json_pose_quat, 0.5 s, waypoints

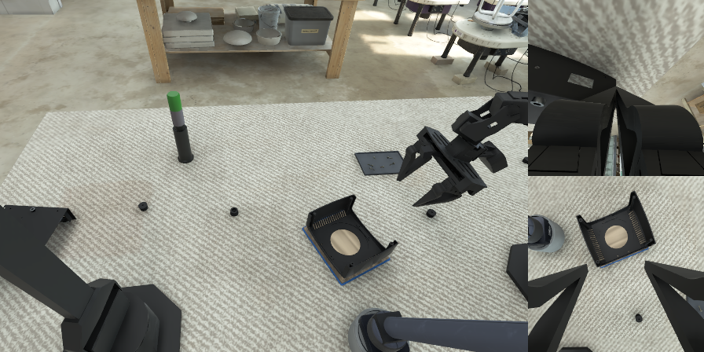R 216 -103 192, -1 38 -93, 100 1 0, 66. L 232 794 47, 48 12 -87, -23 97 0, 0. Camera -121 261 625, 67 -13 -73, -14 -99 5
{"right": {"position": [0.216, -0.103, 0.192], "rotation": [0.137, -0.692, -0.696, -0.134], "gripper": 0.066}, "left": {"position": [0.232, 0.794, 0.047], "rotation": [0.252, -0.114, 0.961, 0.031], "gripper": 0.000}}

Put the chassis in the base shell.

{"left": {"position": [0.277, 0.804, 0.047], "rotation": [0.254, 0.035, 0.966, -0.009]}}
